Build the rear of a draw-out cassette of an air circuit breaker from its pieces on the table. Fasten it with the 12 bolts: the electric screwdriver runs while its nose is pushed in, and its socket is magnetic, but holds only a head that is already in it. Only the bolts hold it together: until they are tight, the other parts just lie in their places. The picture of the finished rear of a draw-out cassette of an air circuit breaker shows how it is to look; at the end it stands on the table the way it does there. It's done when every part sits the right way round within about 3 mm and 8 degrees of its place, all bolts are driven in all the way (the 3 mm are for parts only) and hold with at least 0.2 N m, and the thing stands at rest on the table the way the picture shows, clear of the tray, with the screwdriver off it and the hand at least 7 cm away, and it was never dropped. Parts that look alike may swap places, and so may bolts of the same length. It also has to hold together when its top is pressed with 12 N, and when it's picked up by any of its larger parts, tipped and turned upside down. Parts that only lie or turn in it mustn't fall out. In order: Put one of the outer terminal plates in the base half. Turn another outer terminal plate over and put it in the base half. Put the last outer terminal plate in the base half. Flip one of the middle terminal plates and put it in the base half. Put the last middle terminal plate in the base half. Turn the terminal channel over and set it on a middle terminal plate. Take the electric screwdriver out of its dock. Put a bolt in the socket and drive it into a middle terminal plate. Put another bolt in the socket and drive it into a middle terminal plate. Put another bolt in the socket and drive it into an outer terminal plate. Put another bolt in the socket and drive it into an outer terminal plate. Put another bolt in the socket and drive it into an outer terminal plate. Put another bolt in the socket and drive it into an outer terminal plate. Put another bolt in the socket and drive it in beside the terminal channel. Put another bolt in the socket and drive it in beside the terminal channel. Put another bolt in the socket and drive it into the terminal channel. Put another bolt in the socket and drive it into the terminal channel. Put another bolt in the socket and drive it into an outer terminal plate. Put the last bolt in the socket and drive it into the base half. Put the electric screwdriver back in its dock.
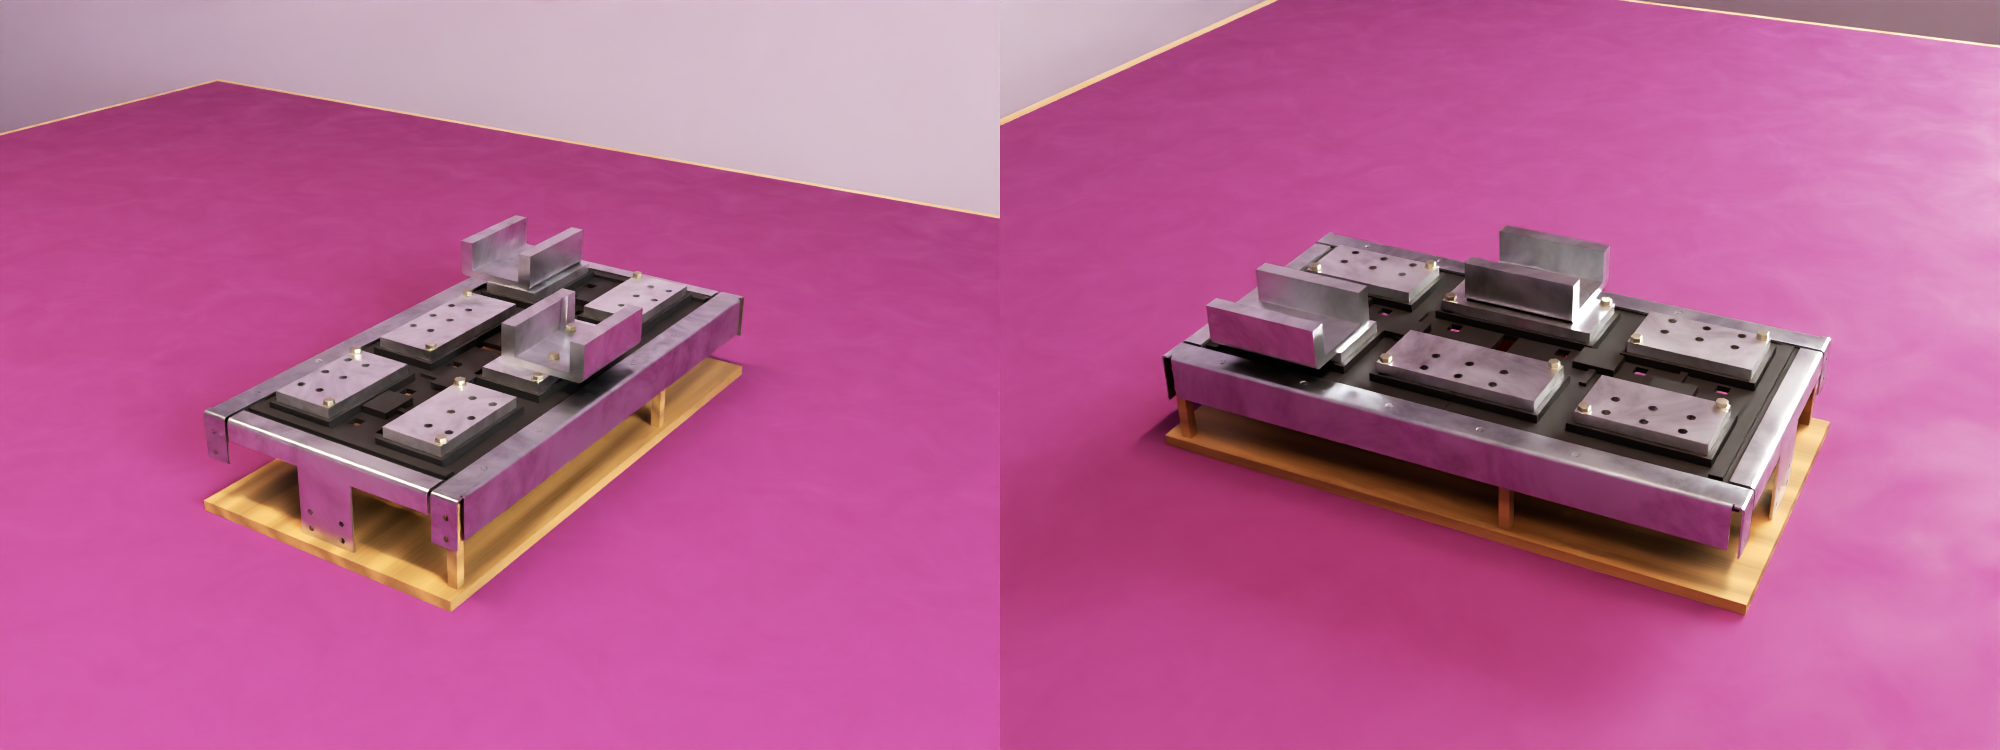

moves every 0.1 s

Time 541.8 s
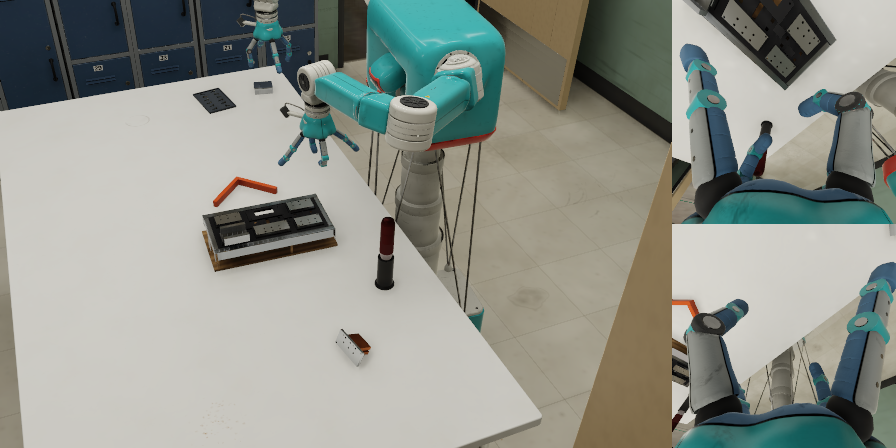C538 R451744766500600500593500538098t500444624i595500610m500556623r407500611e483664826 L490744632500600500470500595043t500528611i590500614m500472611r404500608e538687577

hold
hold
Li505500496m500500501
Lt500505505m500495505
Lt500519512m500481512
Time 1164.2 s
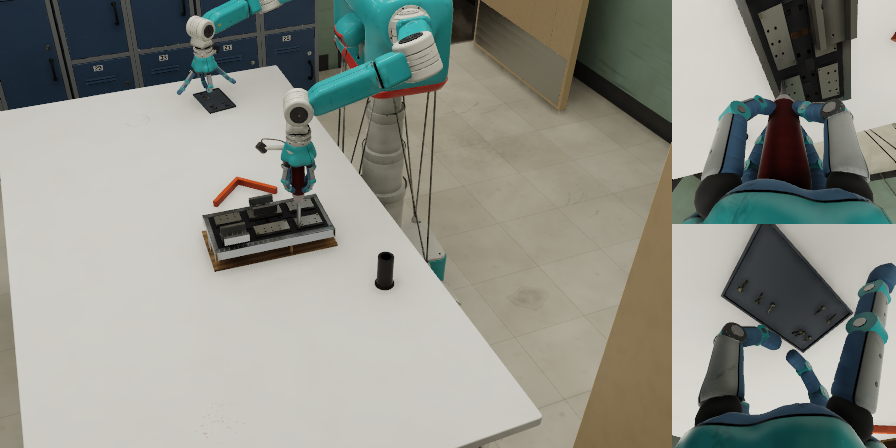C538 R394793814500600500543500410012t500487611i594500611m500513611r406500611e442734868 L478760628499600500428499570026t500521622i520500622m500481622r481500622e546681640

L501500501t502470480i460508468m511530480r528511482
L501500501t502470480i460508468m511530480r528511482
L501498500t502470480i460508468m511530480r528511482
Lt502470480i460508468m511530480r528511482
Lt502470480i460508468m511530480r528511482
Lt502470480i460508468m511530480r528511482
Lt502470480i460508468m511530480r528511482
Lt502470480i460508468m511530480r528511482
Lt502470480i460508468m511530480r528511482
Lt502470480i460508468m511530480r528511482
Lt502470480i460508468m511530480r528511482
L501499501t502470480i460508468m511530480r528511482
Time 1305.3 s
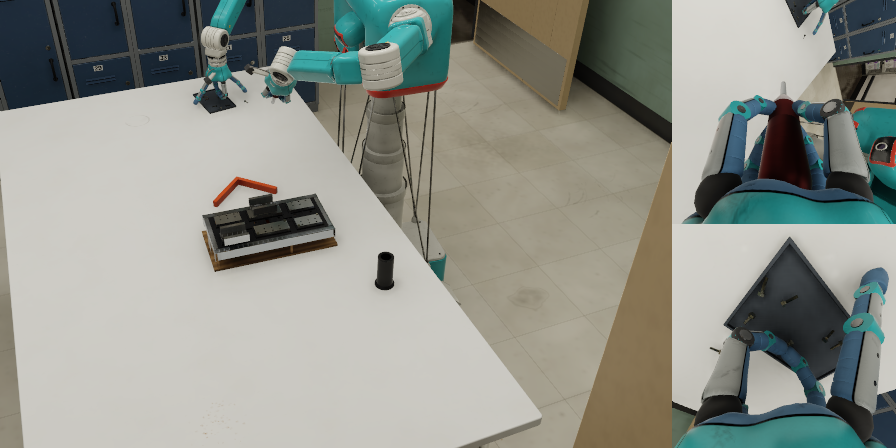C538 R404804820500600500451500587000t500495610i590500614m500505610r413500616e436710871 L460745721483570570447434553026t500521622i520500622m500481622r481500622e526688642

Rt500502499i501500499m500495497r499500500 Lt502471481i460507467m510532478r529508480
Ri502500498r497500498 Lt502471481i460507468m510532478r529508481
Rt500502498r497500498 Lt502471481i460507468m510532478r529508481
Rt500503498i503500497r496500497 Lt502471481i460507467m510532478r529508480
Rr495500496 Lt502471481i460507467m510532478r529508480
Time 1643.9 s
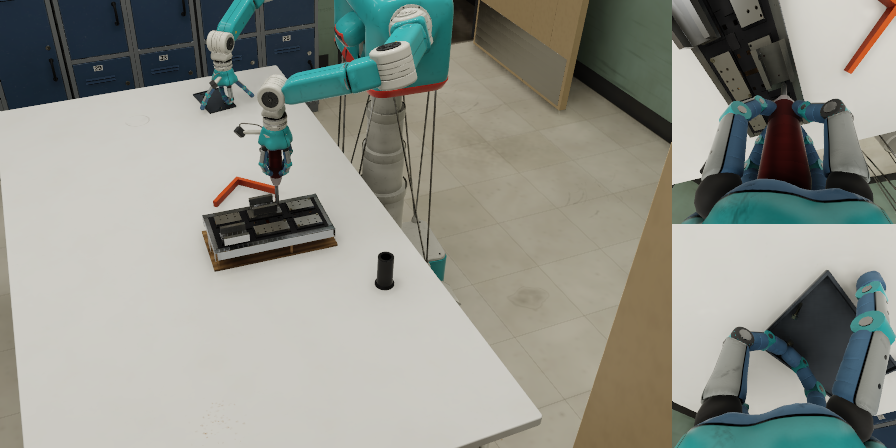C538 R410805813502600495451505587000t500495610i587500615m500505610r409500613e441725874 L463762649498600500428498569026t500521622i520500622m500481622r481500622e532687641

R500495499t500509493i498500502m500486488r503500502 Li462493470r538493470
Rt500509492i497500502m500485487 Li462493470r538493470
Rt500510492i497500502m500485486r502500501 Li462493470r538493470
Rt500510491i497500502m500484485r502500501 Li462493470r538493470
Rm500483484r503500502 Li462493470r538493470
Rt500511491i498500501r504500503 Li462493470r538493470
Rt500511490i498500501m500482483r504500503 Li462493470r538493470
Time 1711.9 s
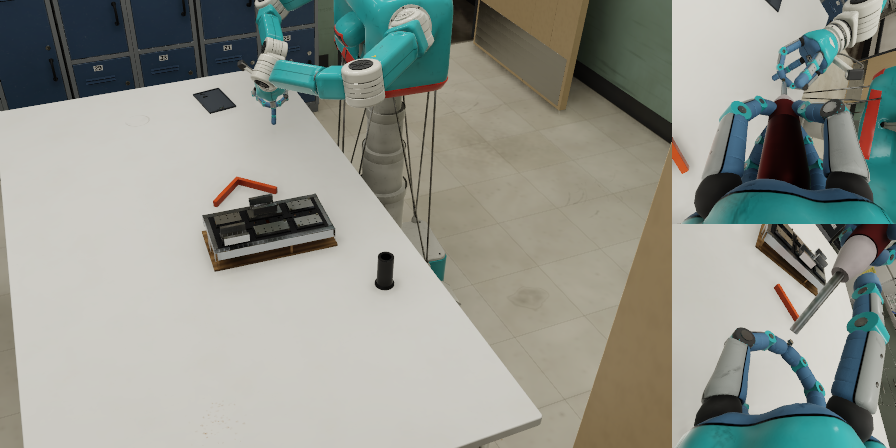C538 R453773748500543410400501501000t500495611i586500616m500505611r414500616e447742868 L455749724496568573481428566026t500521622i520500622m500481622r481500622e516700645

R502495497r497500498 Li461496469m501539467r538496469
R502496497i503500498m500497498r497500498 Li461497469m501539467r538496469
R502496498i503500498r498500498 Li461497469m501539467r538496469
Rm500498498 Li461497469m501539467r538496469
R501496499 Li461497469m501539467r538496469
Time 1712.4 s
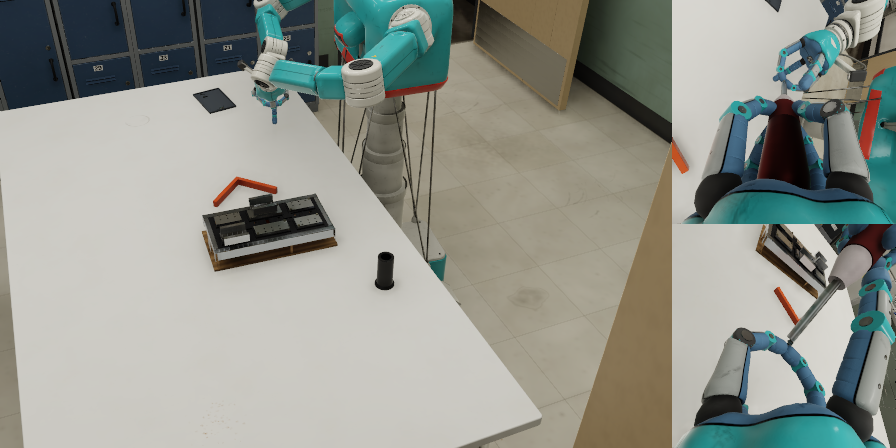C538 R453771747501543410400502500000t500495611i591500613m500505612r410500613e446741867 L455749724496568573481428566026t500521622i520500622m500481622r481500622e516700645

Ri501500499r499500499 Li461497469m501539467r538496469
R501497499r499500499 Li462497470m501539467r538496469
R501498499501500500500 Li462497469m501539467r538496469
R501499499 Li461497469m501539467r538496469
R501499499501500500500i501500500 Li461497470m501539467r538496469
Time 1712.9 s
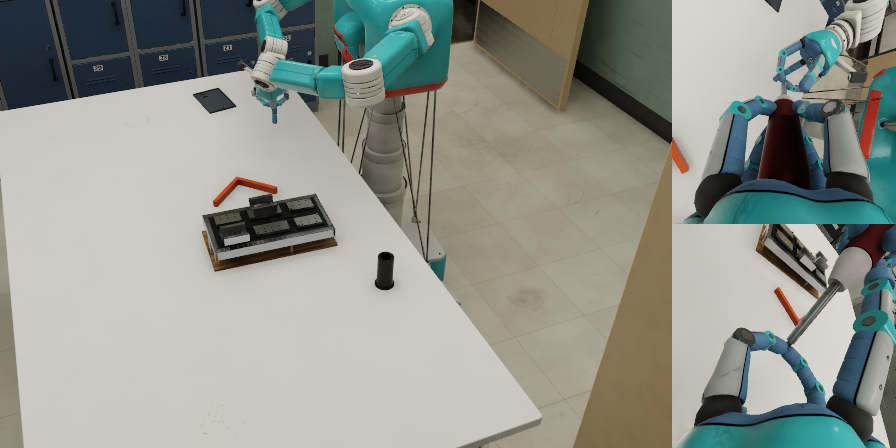C538 R453771746501544410400502500000t500495611i591500612m500506612r408500612e446741866 L455749724496568573481428566026t500521622i520500622m500481622r481500622e516700645

R501499500502500500500r499500500 Li461497470m501539467r538496469
R501498500504500501500 Li461497469m501539467r538496469
R501498500505500501500i500500499 Li461497469m501539467r538496469
R501498500504500501500i501500499r500500499 Li461497469m501539467r538496469
R501498501504499500500r499500499 Li462497469m501539467r538496469
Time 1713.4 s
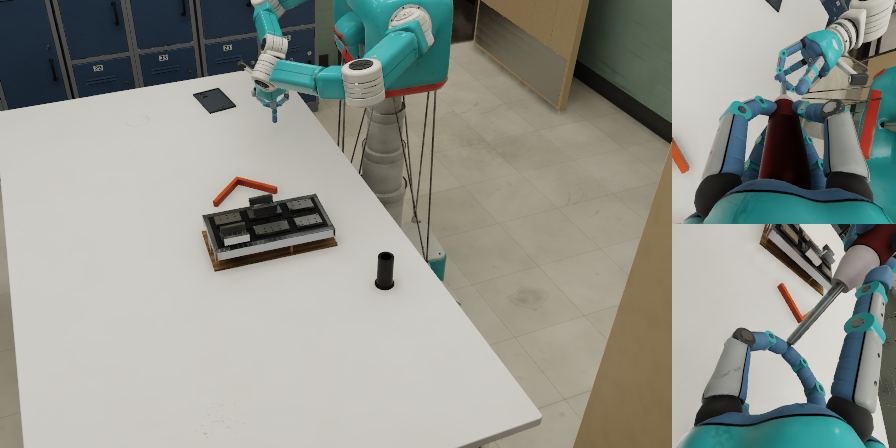C538 R453771746500550413400501500000t500495611i592500613m500506612r407500612e444738864 L455749724496568573481428566026t500521622i520500622m500481622r481500622e516700645

R501497501505499500500 Li462497470m501539468r538496469
R501497500506500501500 Li461497469m501539467r538496469
R501497500505500501500 Li461497470m501539467r538496469
R501497500503500501500 Li461497470m501539467r538496469
R501497501503500500500 Li461497469m501539467r538496469
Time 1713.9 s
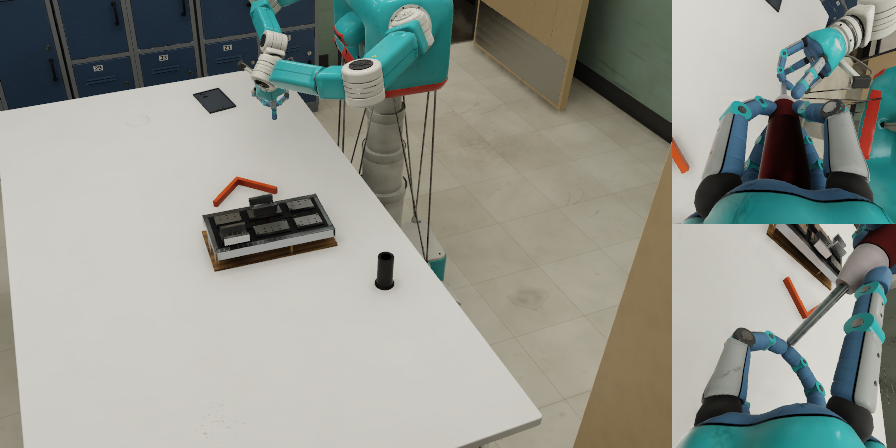C538 R453771746500557418400500499000t500495611i592500613m500506612r408500612e441734861 L455749724496568573481428566026t500521622i520500622m500481622r481500622e516700645

Li461497469m501539467r538496469
R500497500502500501500t500500499 Li461497469m501539467r538496469
Li461497469m501539467r538497469
Li461497469m501539467r538497469
R501498501 Li461497470m501539468r538497469
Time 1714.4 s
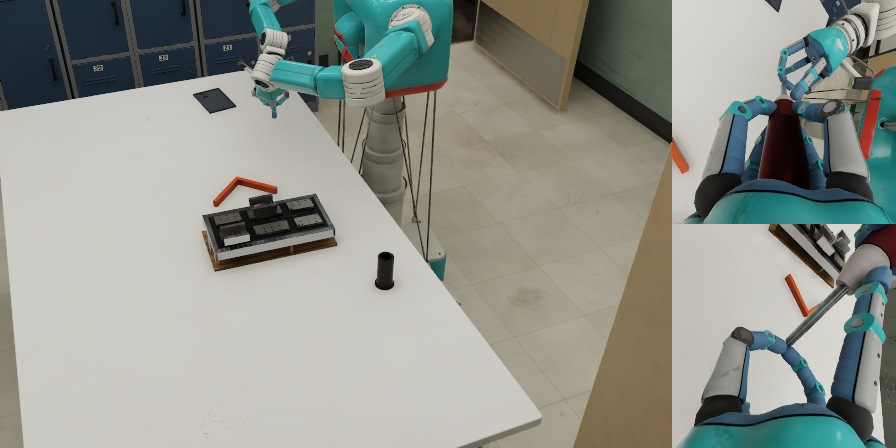C538 R453771746500560420400499499000t500494611i592500613m500505611r408500612e441732860 L455749724496568573481428566026t500521622i520500622m500481622r481500622e516700645

Li461497469m501539467r538497469
R501498500 Li461497470m501539467r538497469
R501499499 Li461497470m501539467r538497469
Li461497469m501539467r538497469
Li461497470m501539468r538497469
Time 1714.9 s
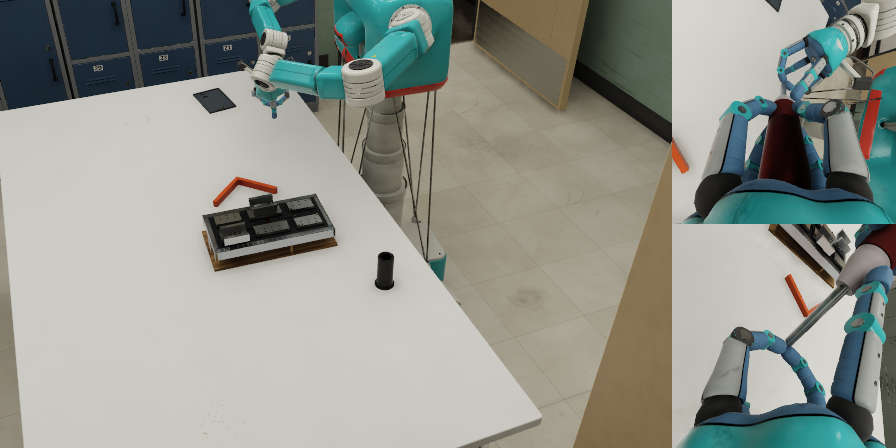C538 R453771746500559420400499499000t500494611i592500612m500505611r408500612e441733860 L455749724496568573481428566026t500521622i520500622m500481622r481500622e516700645

R500498500 Li461497470m501539468r538497469
R500497500 Li461497469m501539467r538497469
Li461497469m501539467r538497469
R501497501 Li461497469m501539467r538497469
R501498502 Li461497470m501539468r538497469
R501498502499500500500 Li461497469m501539467r538497469
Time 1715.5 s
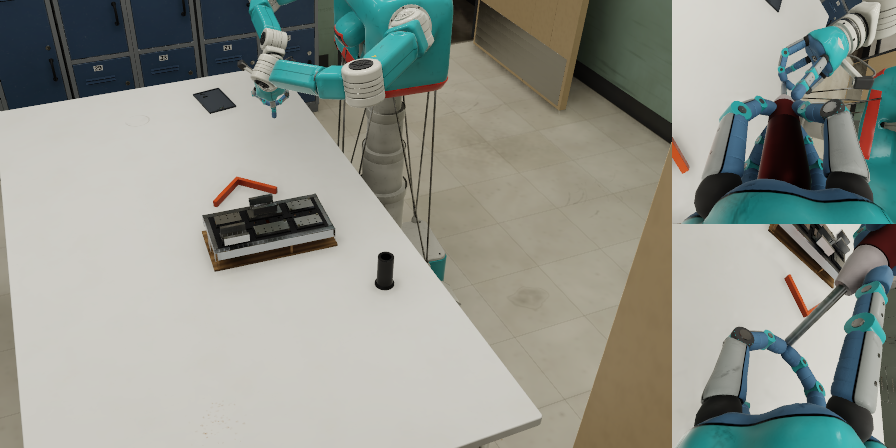C538 R453770746500559420400499499000t500494611i592500612m500505611r408500612e440732861 L455749724496568573481428566026t500521622i520500622m500481622r481500622e516700645

R500499502 Li461497470m501539467r538497469
R500500502 Li461497470m501539467r538497469
R501501502499500500500 Li461497470m501539467r538497469
R501501503t500502499 Li461497470m501539468r538497469
R501501504m500499500 Li461497470m501539468r538497469
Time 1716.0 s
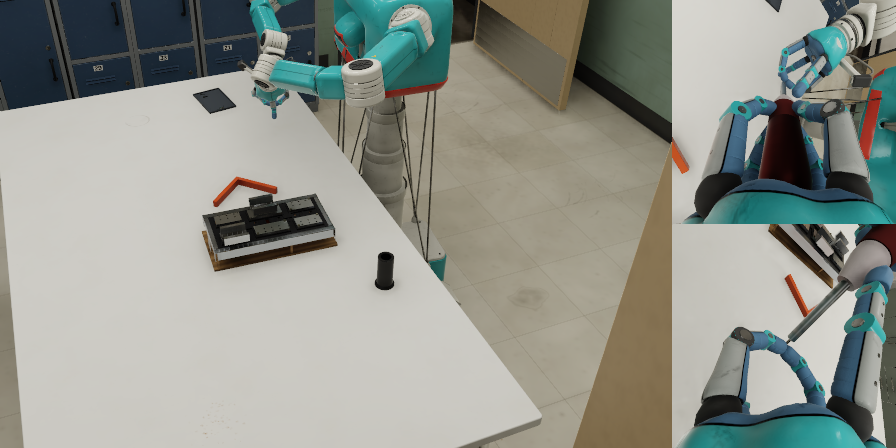C538 R453771747500558419400500499000t500494611i592500612m500504610r408500612e441733862 L455749724496568573481428566026t500521622i520500622m500481622r481500622e516700645

R501501505 Li461497470m501539467r538497469
R501503505 Li461497470m501539467r538497469
R500503504 Li461497469m501539467r537497469
Li461497469m501539467r537497469
Li461497469m501539467r537497469
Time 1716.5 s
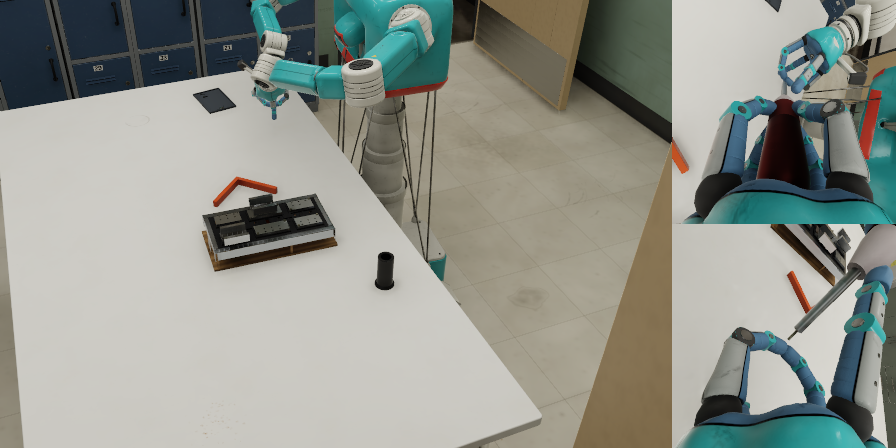C538 R453773749500558419400500499000t500495611i592500612m500504611r408500612e442734864 L455749724496568573481428566026t500521622i520500622m500481622r481500622e516700645

Li461497469m501539467r537497469
Li461497469m501539467r537497469
Li461497469m501539467r537497469
Li461497469m501539467r537497469
Li461497469m501539467r537497469
Li461497469m501539467r537497469
Li461497469m501539467r537497469
Li461497469m501539467r537497469
Li461497469m501539467r537497469
Li461497469m501539467r537497469
Li461497469m501539467r537497469
Li461497469m501539467r537497469
Li461497469m501539467r537497469
Li461497469m501539467r537497469
Li461497469m501539467r537497470
Li461497469m501539467r537497470
Li461497469m501539467r537497470
Li461497469m501539467r537497470
Li461497469m501539467r537497470
Li461497469m501539467r537497470
Li461497469m501539467r537497470
Li461497469m501539467r537497470
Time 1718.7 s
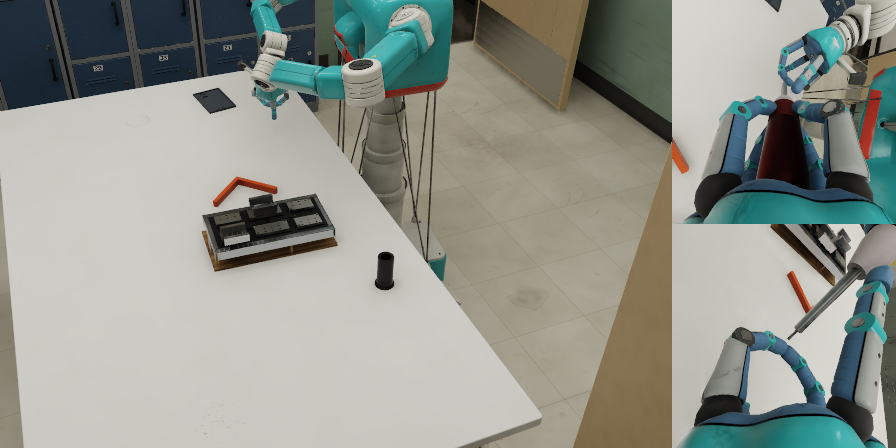C538 R453773749500558419400500499000t500495611i592500612m500504611r408500612e442734864 L455749724496568573481428566026t500521622i520500622m500481622r481500622e516700645

Li461497469m501539467r537497470
Li461497469m501539467r537497470
Li461497469m501539467r537497470
Li461497469m501539467r537497470
Li461497469m501539467r537497470
Li461497469m501539467r537497470
Li461497469m501539467r537497470
Li461497469m501539467r537497470
Li461497469m501539467r537497470
R501498501i502500498r498500498 Li461497469m501539467r537497470
R501497502t500499500i503500497m500501500r497500497 L501496498i461497469m501539467r537497470
R500495506500500499500t500497500m500504500 L501494494i461497469m501539467r537497470
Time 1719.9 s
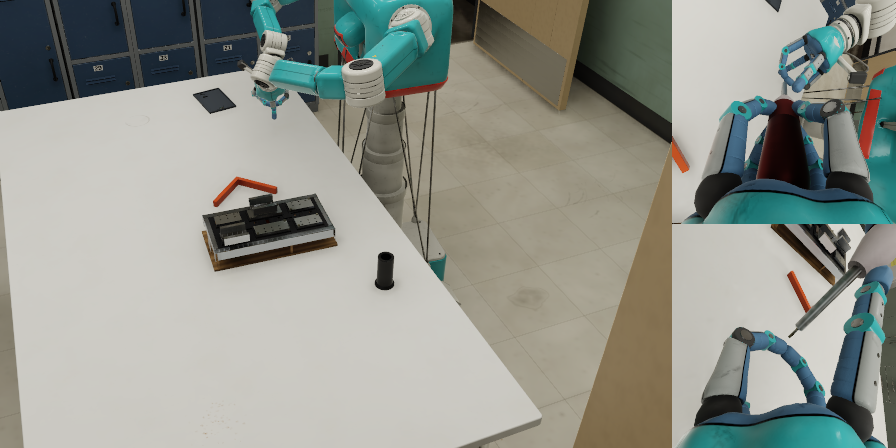C538 R453773750500558419400500499000t500494611i592500612m500505611r408500612e442734865 L455749723496568573481428566026t500521622i520500622m500481622r481500622e516700645

R496494512502502497500t500494500i506500495m500507500r498500498 L500493486498498499500i461497469m501539467r537497470e505490498
R491494518505504495500t500496500m500505500r496500496 L499492477495497497500i461497469m501539467r537497470
R482496526508507492500t500495500i503500497m500506500 L497492467492496496500i461497469m501539467r537497470
R476499532511510488500i502500498 L496495459490494495500i461497469m501539467r537497470
R472500535513512487500e494469518 L496496453488493494500i461497469m501539467r537497470
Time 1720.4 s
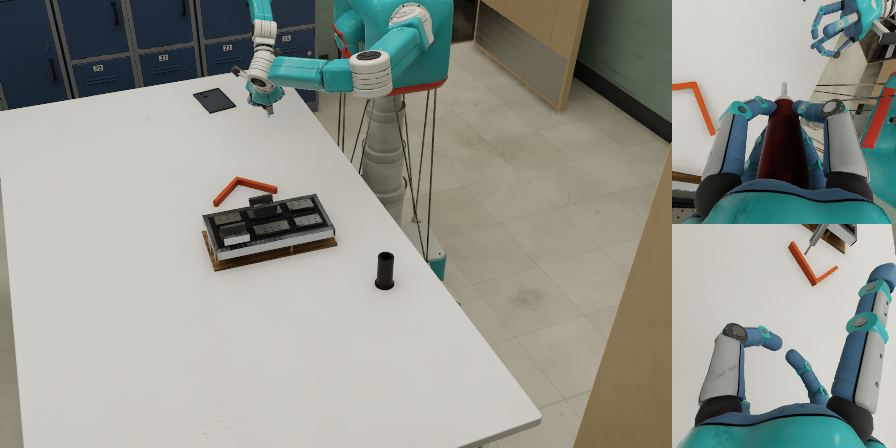C538 R444772763500569427402514513011t500488611i594500611m500512611r408500612e440724873 L453747706496577563470438573026t500521622i520500622m500481622r481500622e520694644

R470502536514514487500 L497497451487492493500i461497469m501539467r537497470
R468503536514515487500i503500497 L497497452486492493500i461497469m501539467r537497470
R468504537514515488500 L497496453486492494500i461497469m501539467r537497470e503486501
R469504537514516489500 L497497453486491495500i461497469m501539467r537497470
R469504537514517490500i503500497 L497497452486491495500i461497469m501539467r537497470
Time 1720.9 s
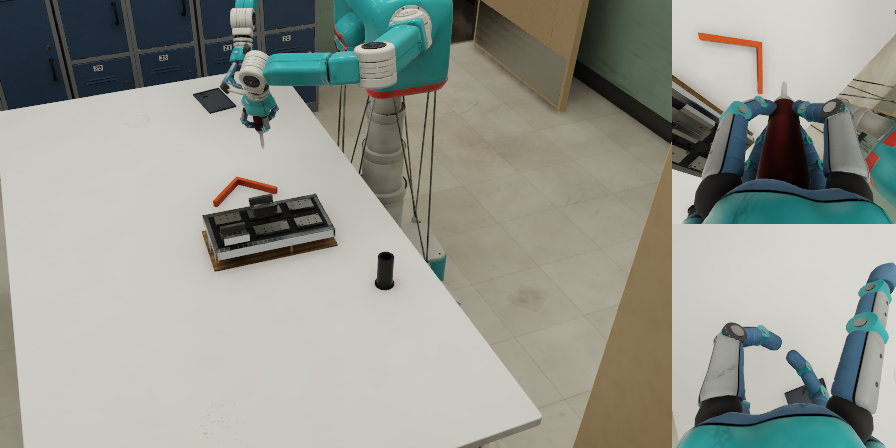C538 R426776784500585448416528546013t500487611i594500610m500513611r408500612e440712881 L451747679497591541452463579026t500521622i520500622m500481622r481500622e523688643

R468503536514517491500 L498497451486491496500i461497469m501539467r537497470
R469505535514517492500e500487502 L498498451486490497500i461497469m501539467r537497470
R470507534513518494500 L497498452486490497500i461497469m501539467r537497470
R471511534513518495500 L497499453486490497500i461497469m501539467r537497470
R471515535514518496500 L497500454487490497500i461497469m501539467r537497470
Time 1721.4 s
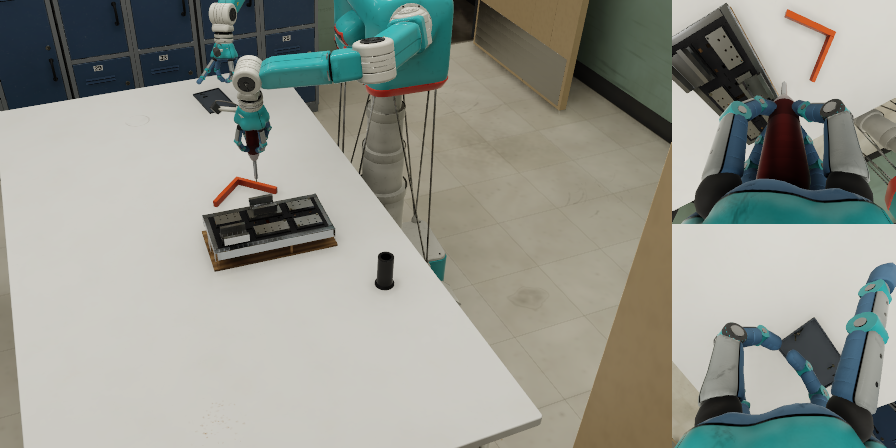C538 R409781804499596471441523577013t500487611i594500610m500513611r408500612e440707882 L449748652498599516436487575026t500521622i520500622m500481622r481500622e522685644

R470516534513518497500 L496499457487491498500i461497469m501539467r537497470
R470516534513519497500 L497503465489493499500i461497469m501539467r537497470
R471516533513518497500 L499507474492495500500i461497469m501539467r537497470
R474514529512516498500 L500511484495497500500i461497469m501539467r537497470
R479512524510513498500 L499513492497498500500i461497469m501539467r537497470
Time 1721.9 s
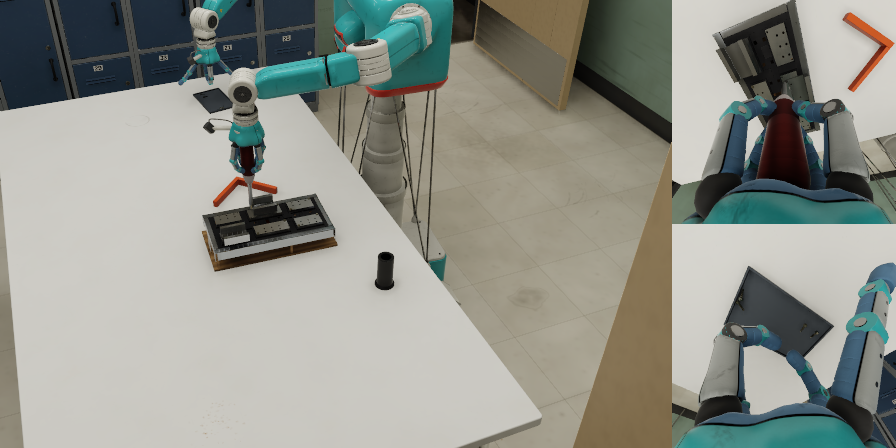C538 R394791822499600495470505595013t500487611i594500610m500513611r408500612e438710877 L447753636499600500428499569026t500521622i520500622m500481622r481500622e519687645

R485508517507510499500 L500510498i461497469m501539467r537497470
R491504511504506500500 L501505500i461497469m501539467r537497470
R497501506 L502501500i461497468m501539467r537497470
R500499502 Li461497468m501539467r537497470
R501499500500500500500 Li461497468m501539467r537497470
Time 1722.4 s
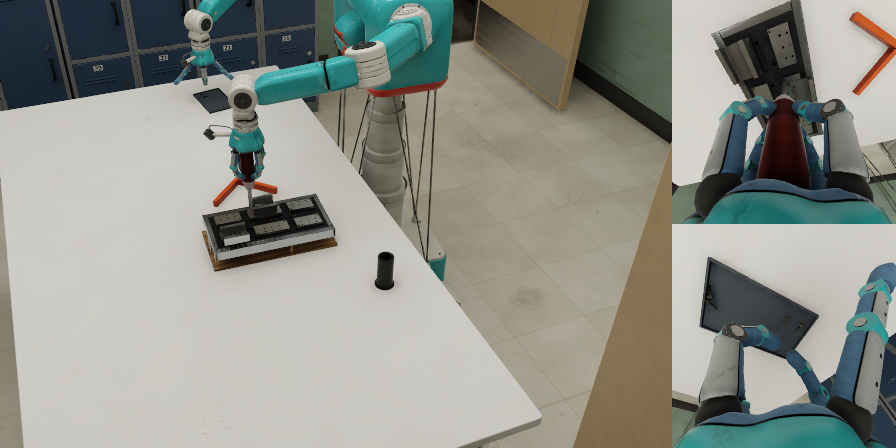C538 R390793826499600500478500597013t500487611i594500610m500513611r408500612e438711874 L447756636499600500427499569026t500521622i520500622m500481622r481500622e518688645

Li461497469m501539467r537497470
R501498500 Li461497469m501539467r537497470
Li461497468m501539467r537497470
Li461497468m501539467r537497470
Li461497468m501539467r537497470
Li461497468m501539467r537497470
Li461497468m501539467r537497470
Li461497468m501539467r537497470
Li461497468m501539467r537497470
Li461497468m501539467r537497470
Li461497468m501539467r537497470
Li461497468m501539467r537497470
Li461497468m501539467r537497470
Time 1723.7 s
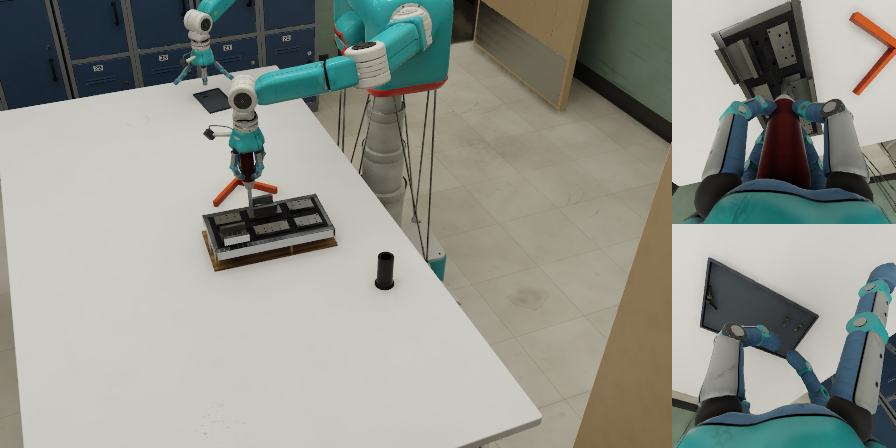C538 R390793826500600500478500597013t500487611i594500610m500513611r408500612e438711874 L447756636499600500427499569026t500521622i520500622m500481622r481500622e518688645

Li461497468m501539467r537497470
Li461497468m501539467r537497470
Li461497468m501539467r537497470
Li461497469m501539468r537497471
Li461497469m501539468r537497471
Li461497468m501539467r537497470
Li461497468m501539467r537497470
Li461497469m501539468r537497471
Li461497469m501539468r537497471
Li461497469m501539468r537497471
Li461497469m501539468r537497471
Li461497469m501539468r537497471
Li461497469m501539468r537497471
Li461497469m501539468r537497471
Li461497469m501539468r537497471
Li461497469m501539468r537497471
Li461497469m501539468r537497471
Li461497468m501539467r537497471
Li461497468m502539467r537497471
Li461497469m502539468r537497471
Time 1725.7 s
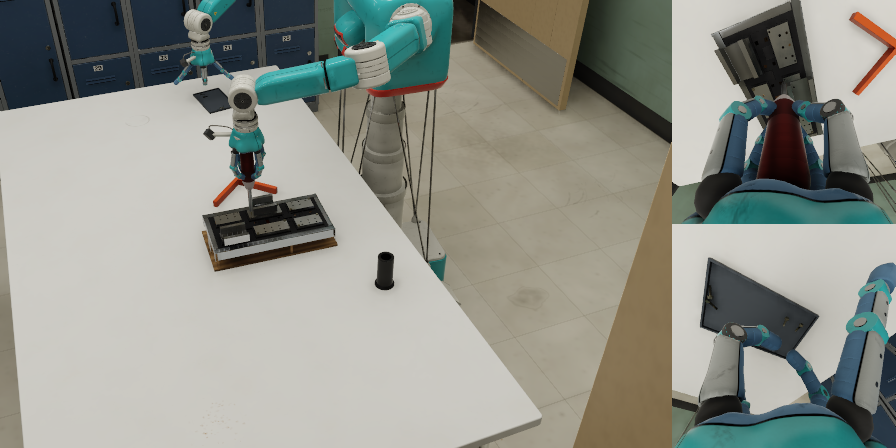C538 R390793826500600500478500597013t500487611i594500610m500513611r408500612e438711874 L447756636499600500427499569026t500521622i520500622m500481622r481500622e518688645

Li461497469m502539468r537497471
Li461497469m502539468r537497471
Li461497468m502539467r537497471
Li461497468m502539467r537497471
Li461497468m502539467r537497471
Li461497469m502539468r537497471
Li461497469m502539468r537497471
Li461497468m502539467r537497471
Li461497468m502539467r537497471
Li461497468m502539467r537497471
Li461497469m502539468r537497471
Li461497469m502539468r537497471
Li461497468m502539467r537497471
Li461497468m502539467r537497471
Li461497468m502539467r537497471
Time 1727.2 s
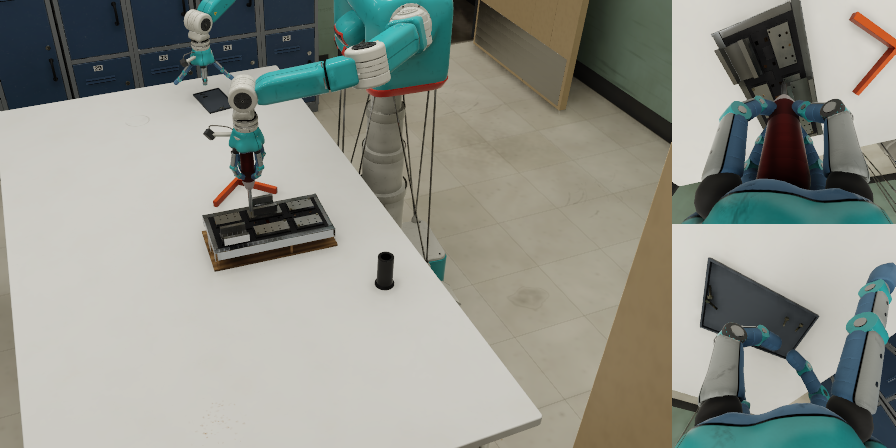C538 R390793826500600500478500597013t500487611i594500610m500513611r408500612e438711874 L447756636499600500427499569026t500521622i520500622m500481622r481500622e518688645

Li461497468m502539467r537497471
Li461497468m502539467r537497471
Li461497468m502539467r537497471
Li461497468m502539467r537497471
Li461497468m502539468r537497471
Li461497468m502539468r537497471
Li461497468m502539467r537497471
Li461497468m502539467r537497471
Li461497468m502539468r537497471
Li461497468m502539468r537497471
Li461497468m502539468r537497471
Li461497468m502539468r537497471
Li461497468m502539468r537497471
Li461497468m502539468r537497471
Li461497468m502539468r537497471
L501498501i461497468m502539468r537497471
L501499501i461497468m502539468r537497471
L501501500i461497468m502539468r537497471
L501502500500500501500i461497468m502539468r537497471
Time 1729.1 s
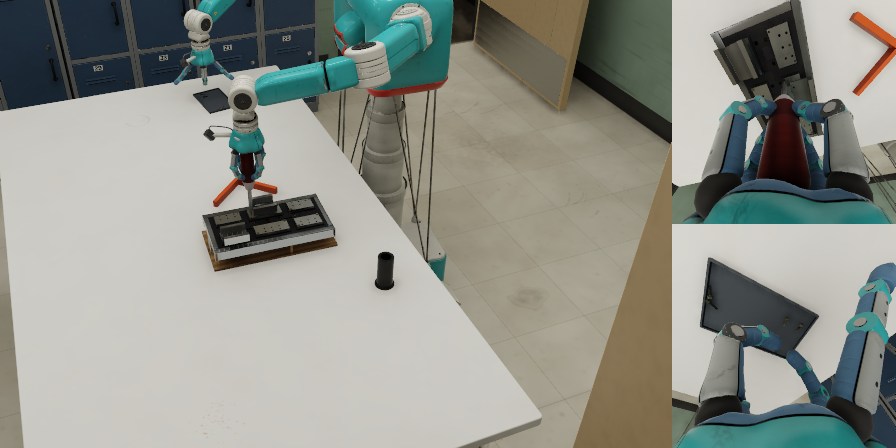C538 R390793826500600500478500597013t500487611i594500610m500513611r408500612e438711874 L447756636499600500427499569026t500521622i520500622m500481622r481500622e518689645

L501501501i461497468m502539468r537497471
L501500501i461497468m502539468r537497471
L501500500i461497468m502539468r537497471
L501500500i461497468m502539468r537497471
L501500500i461497468m502539468r537497471
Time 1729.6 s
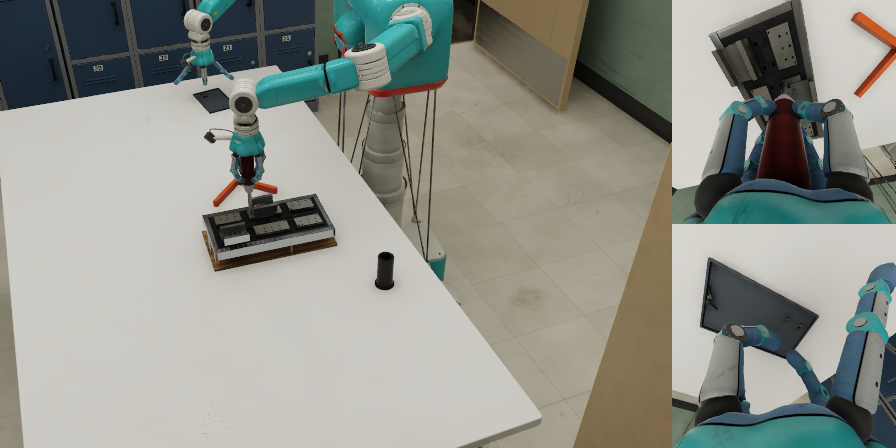C538 R390793826500600500478500597013t500487611i594500610m500513611r408500612e438711874 L447758636498600500427499569026t500521622i520500622m500481622r481500622e519690645

L501501501i461497468m502539468r537497471
L501501501i461497468m502539468r537497471
L501501500i461497468m502539468r537497471
L501501500i461497468m502539468r537497471
Li461497468m502539468r537497471
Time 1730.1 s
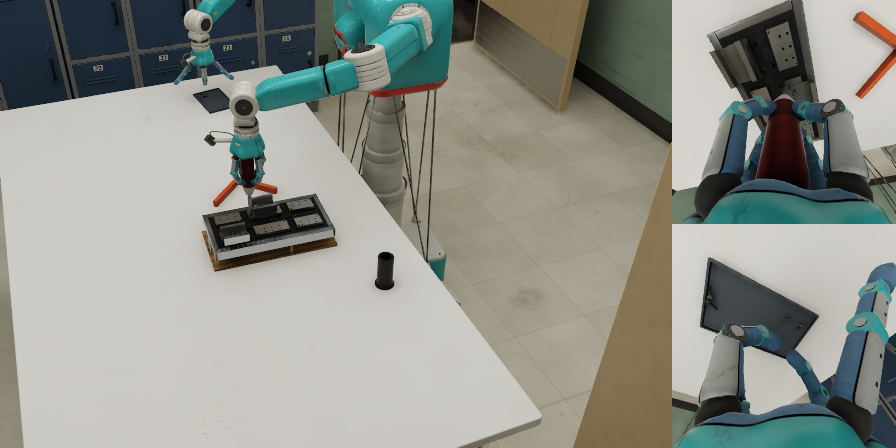C538 R390793826500600500478500597013t500487611i594500610m500513611r408500612e438711874 L447760635498600500427499569026t500521622i520500622m500481622r481500622e518690645

L501500501i461497468m502539468r537497471
Li461497468m502539468r537497471
L501498500i461497468m502539468r537497471
Li461497468m502539468r537497471
Li461498468m502539468r537497471
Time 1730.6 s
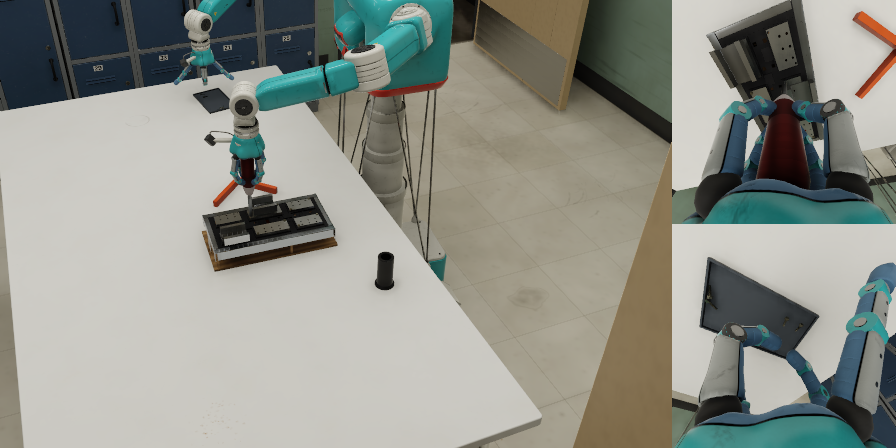C538 R390793826500600500478500597013t500487611i594500610m500513611r408500612e438711874 L447760636498600500427499569026t500521622i520500622m500481622r481500622e518690645

Li461498468m502539468r537497471
Li461498468m502539468r537497471
Li461498468m502539468r537497471
Li461498468m502539468r537497471
Li461498468m502539468r537497472
Li461498468m502539468r537497472
Li461498468m502539468r537497472
L501501501i461498468m502539468r537497471
L501503501i461498468m502539468r537497471
L501505500i461498468m502539468r537497472
L501505500i461498468m502539468r537497472
